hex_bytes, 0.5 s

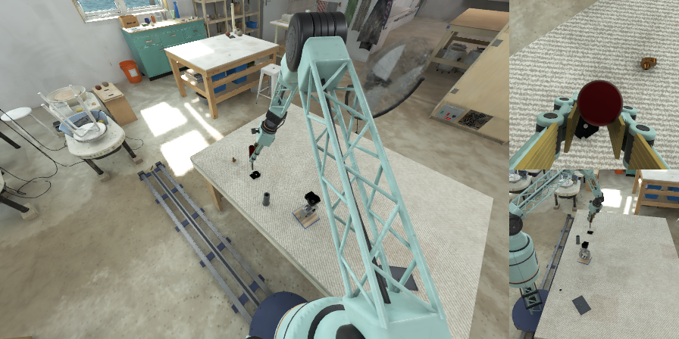R -15 831 805, -38 93 1, 1 0 100, 34. Base. Head 12 50. Camera 1014, 0 77 64, 100 0 0

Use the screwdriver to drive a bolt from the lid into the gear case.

82F7F28C1800800800E30800800800800800
